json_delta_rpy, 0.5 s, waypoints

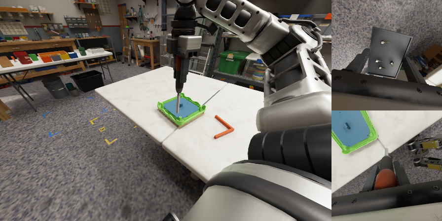R 367 -326 325, 0 0 -100, -97 24 0, 35. L 410 275 295, 0 1 -100, 53 -85 -1, 78. Base. Head -39 38. Camera 107 -54 469, 61 -50 -62, -63 -78 0

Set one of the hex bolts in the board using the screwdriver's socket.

{"right": {"position": {"x": -18.9, "y": -19.7, "z": 0.7}, "rotation": {"roll": -0.1, "pitch": -0.1, "yaw": -2.8}, "grip": 0.00}, "left": {"position": {"x": 16.4, "y": -23.0, "z": 2.8}, "rotation": {"roll": -0.4, "pitch": -0.2, "yaw": -3.2}, "grip": 0.65}, "base": {"forward": 113.5, "left": -16.0, "turn_left": -16.0}}
